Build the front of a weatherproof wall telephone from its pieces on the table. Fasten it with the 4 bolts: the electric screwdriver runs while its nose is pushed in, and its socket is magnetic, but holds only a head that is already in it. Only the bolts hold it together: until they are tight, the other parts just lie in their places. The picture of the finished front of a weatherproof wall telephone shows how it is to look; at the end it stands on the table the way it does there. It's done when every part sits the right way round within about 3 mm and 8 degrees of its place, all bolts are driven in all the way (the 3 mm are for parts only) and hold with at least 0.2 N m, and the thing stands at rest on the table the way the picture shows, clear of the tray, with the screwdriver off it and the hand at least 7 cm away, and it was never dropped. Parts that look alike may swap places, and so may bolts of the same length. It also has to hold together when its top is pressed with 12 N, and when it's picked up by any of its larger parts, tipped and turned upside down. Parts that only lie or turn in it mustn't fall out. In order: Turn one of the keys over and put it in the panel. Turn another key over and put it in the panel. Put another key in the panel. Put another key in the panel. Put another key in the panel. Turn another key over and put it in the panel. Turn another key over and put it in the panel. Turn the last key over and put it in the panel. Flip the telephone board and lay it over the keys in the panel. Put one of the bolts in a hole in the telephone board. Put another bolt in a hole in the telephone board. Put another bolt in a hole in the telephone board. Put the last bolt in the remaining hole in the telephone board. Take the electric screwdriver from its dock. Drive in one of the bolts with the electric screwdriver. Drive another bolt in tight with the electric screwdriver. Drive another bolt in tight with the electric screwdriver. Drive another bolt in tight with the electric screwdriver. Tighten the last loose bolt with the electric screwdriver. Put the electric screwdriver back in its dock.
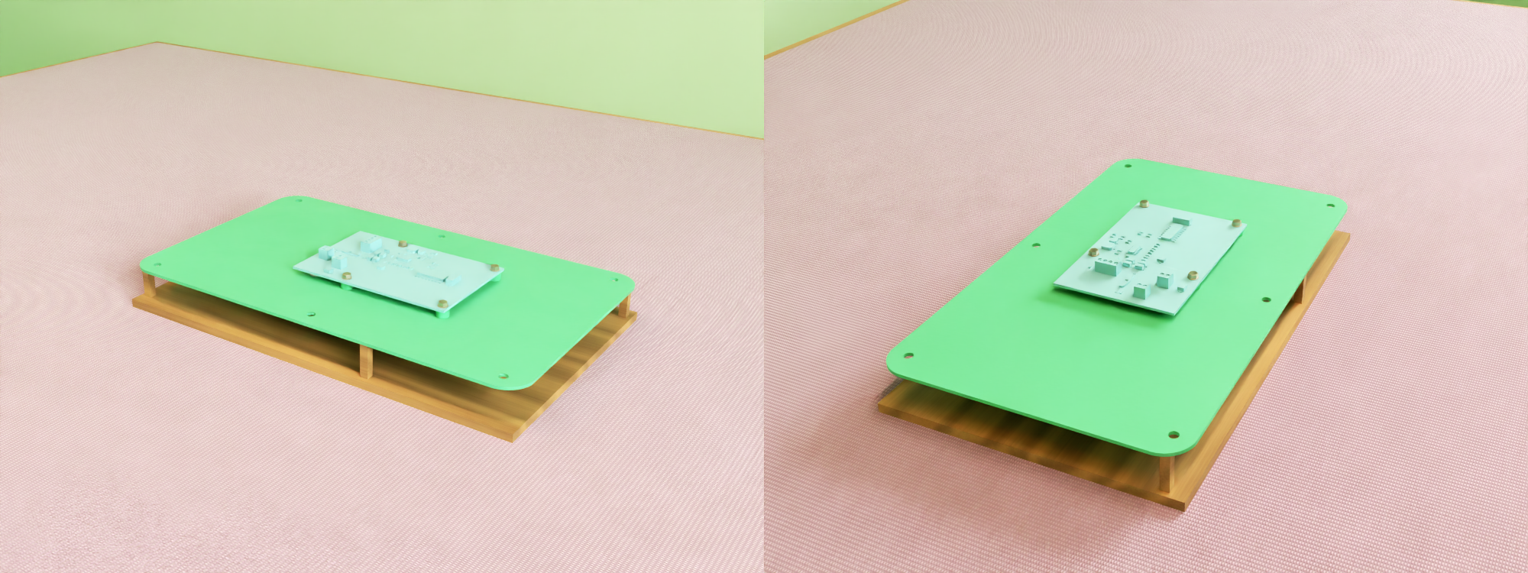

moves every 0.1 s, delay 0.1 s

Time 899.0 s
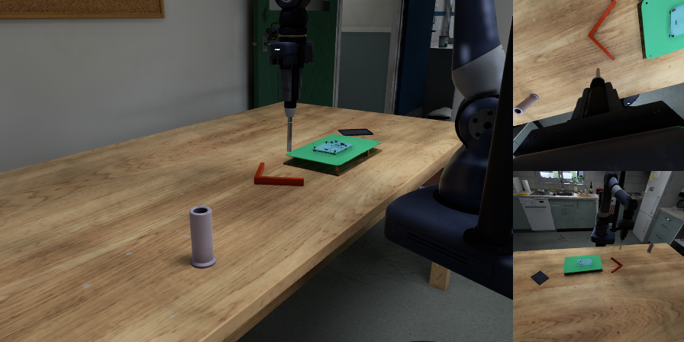C519 R523546514500600500572500570028e593461474

R524502545501526499500
R525503546500526500500
R525504547500526500500
R525503548501526500500
R524501549501526500500
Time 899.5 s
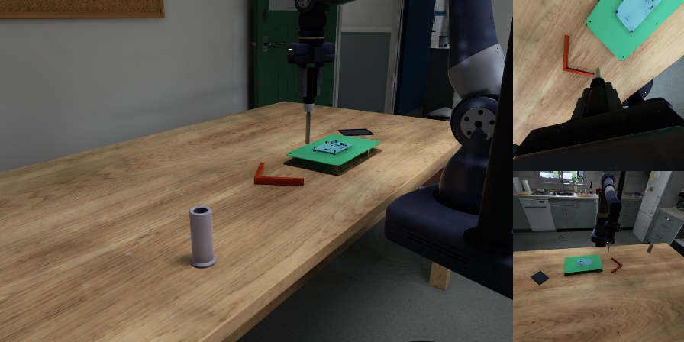C519 R537548539500600500597500526028e594462482

R524500546500526500500
R525500544500525500500
R526502543501524499500
R525505542501522499500
R521509540500517500500
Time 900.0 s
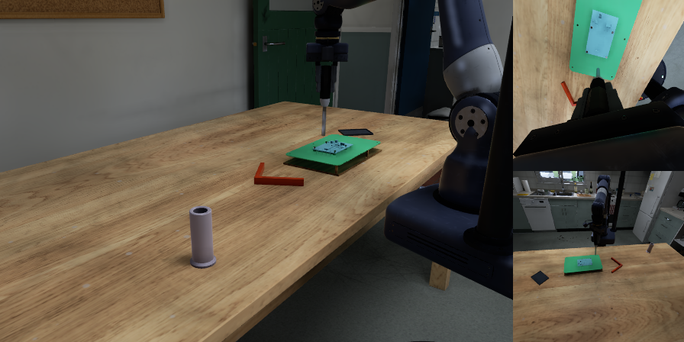C519 R551550563501600500598499480028e594466495

R517512535500511500500
R514513527501506500500
R510511519
R506507511
R503503506500500500500
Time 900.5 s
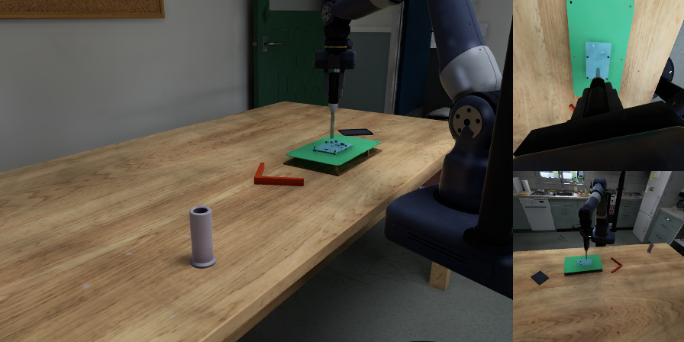C519 R558557577501600500595499469028e593471505

hold
hold
hold
hold
hold
hold
hold
hold
R501499500
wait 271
R499499499
R496499499499500500500
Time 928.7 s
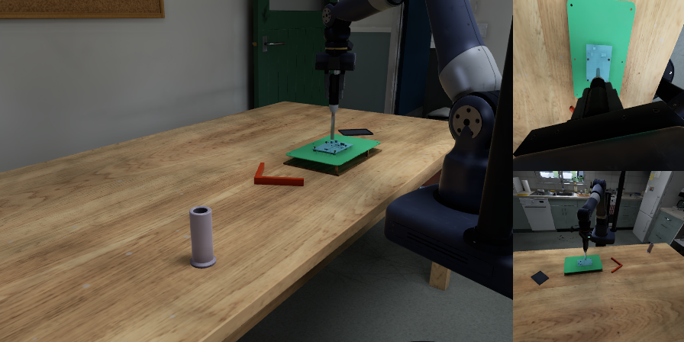C519 R558557578501600500595499469028e593471505

R492500500497500501500
R489501501495500501500
R488502502494500500500
R487503502494500500500
R486503502495500501500
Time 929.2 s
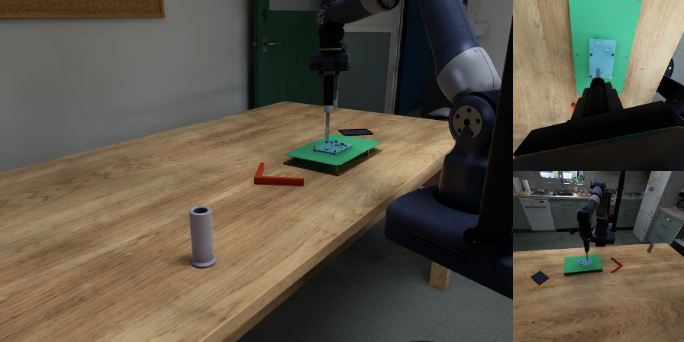C519 R554558578500600493595498469028e590475510

R487502502495500501500
R489501501495500501500
R490502501496500501500
R492501500497500500500
R495500500498500500500
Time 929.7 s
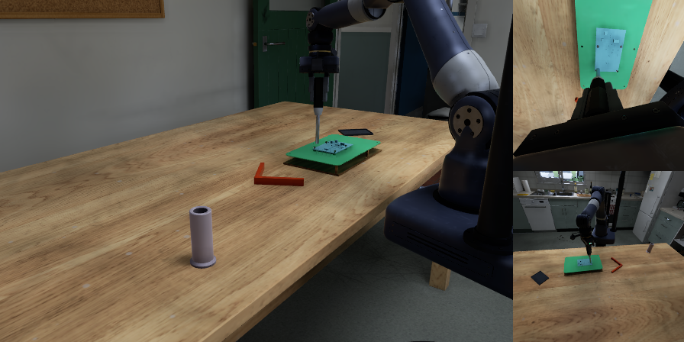C519 R546560580498598483595496469028e585482517

R498499501
R500501500
R501501500
R501500499
hold
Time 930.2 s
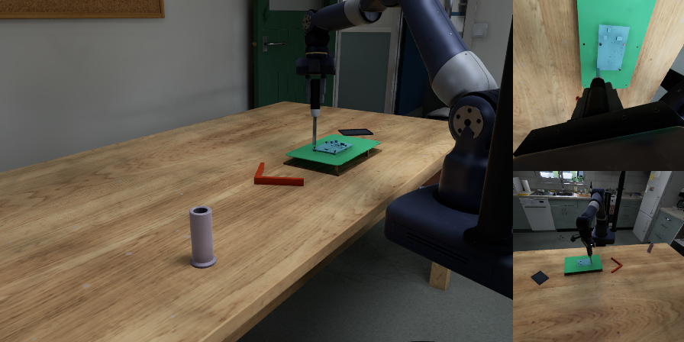C519 R545561580498598482595496469028e584483518

hold
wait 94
R501499500499500500500
hold
R501500499
R501500498
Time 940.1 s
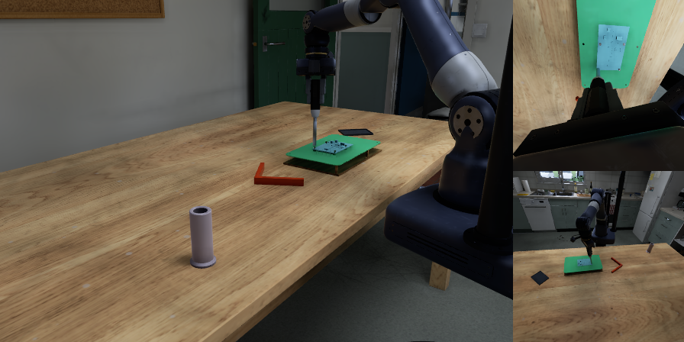C519 R545562580499598481595495469028e584483518

R501500499
R501500499
R502501499
hold
R501500499
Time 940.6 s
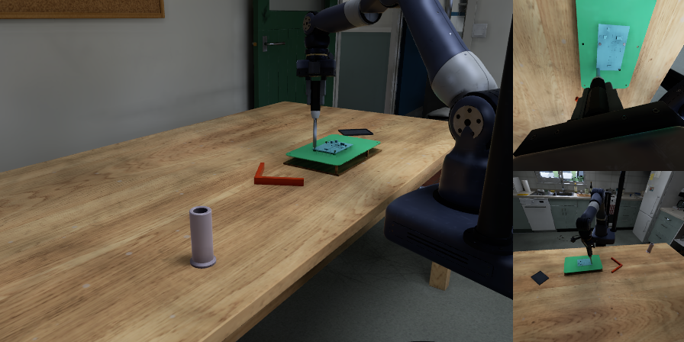C519 R545563580498598481595496469028e584483518

R501500499
R501498499
hold
hold
hold
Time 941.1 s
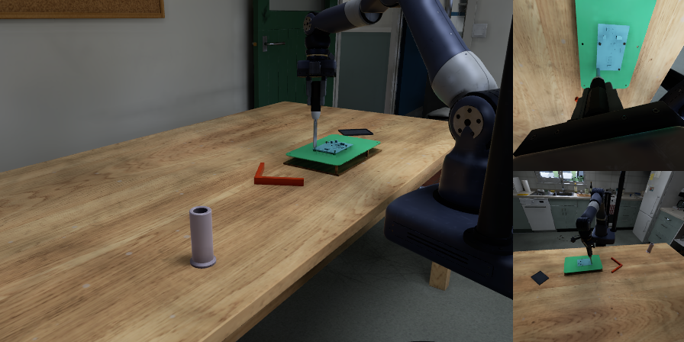C519 R545563579498598481595496469028e585483518

R501499500
hold
hold
hold
hold
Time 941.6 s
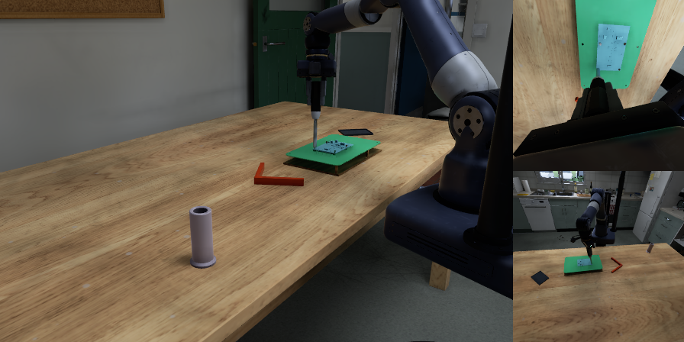C519 R545563580498598481595495469028e584483518

hold
R500499499
hold
R500500500
hold
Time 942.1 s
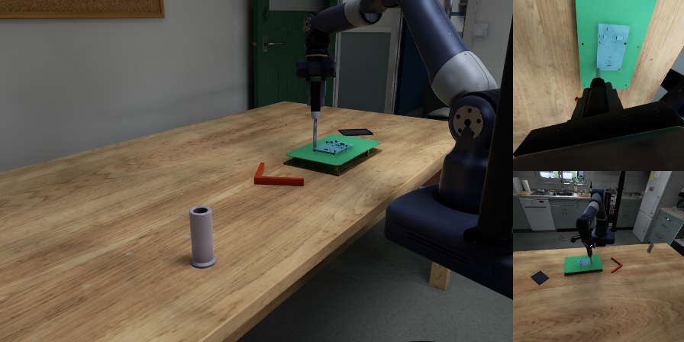C519 R545563580499598481595495469028e584484518

R502499500
R503500499
hold
R502499498
R501499498
